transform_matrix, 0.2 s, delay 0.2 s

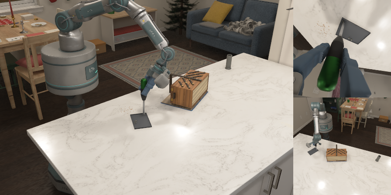R 585 -174 915, -42 -37 -83, 66 -75 0, 36. Base. Camera 1124 -1556 1674, -31 83 -47, 94 35 -1
matrix: 0.623 0.660 -0.419 0.585 0.549 -0.751 -0.367 -0.174 -0.557 -0.001 -0.831 0.915; gripper: 0.036
base: 0.000 0.000 0.000

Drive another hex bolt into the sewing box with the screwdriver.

matrix: 0.619 0.668 -0.414 0.584 0.642 -0.733 -0.222 -0.205 -0.452 -0.128 -0.883 0.925; gripper: 0.000
